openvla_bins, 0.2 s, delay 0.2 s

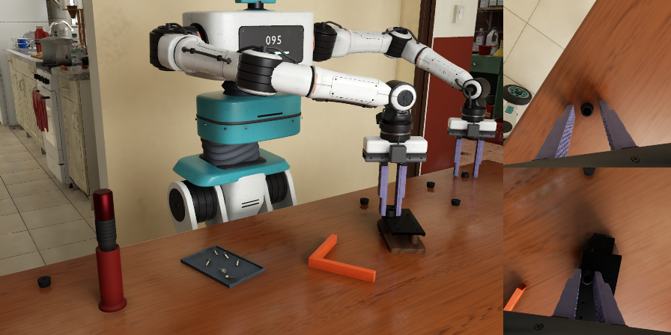R 313 95 1148, 1 96 29, 100 0 -5, 22. L 662 15 1566, 0 96 29, 97 7 -24, 44. Base. Camera 480, 0 -96 -29

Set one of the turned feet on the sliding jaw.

128 128 128 128 128 128 73 128 128 128 128 128 128 81 128 128 128
